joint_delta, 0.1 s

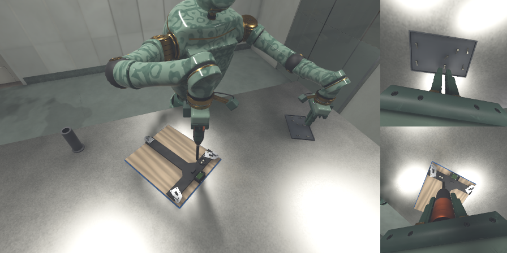R joints 125 51 -87 86 150 -136 28, 587 -325 197, 0 -1 -100, 86 -51 0, 35. L joints 86 24 -50 71 113 -141 -44, 660 215 31, 0 0 -100, -74 68 0, 8. Torso joints 142. Base. Camera 911 -542 643, -59 34 -73, 50 87 0

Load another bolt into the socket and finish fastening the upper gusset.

R485509506510483512492490 L492502500504490510508494 B500500500
